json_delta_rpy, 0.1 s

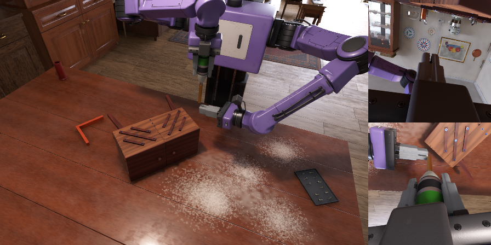R 424 -1 387, 0 0 -100, 26 -97 0, 37. L 426 16 231, -10 -98 -14, 99 -11 0, 2. Base. Camera 1066 182 785, -68 -25 -69, -38 93 3

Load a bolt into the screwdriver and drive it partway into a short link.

{"right": {"grip": 0.29}, "left": {"position": {"x": -0.2, "y": -0.6, "z": 0.1}, "grip": 0.00}}
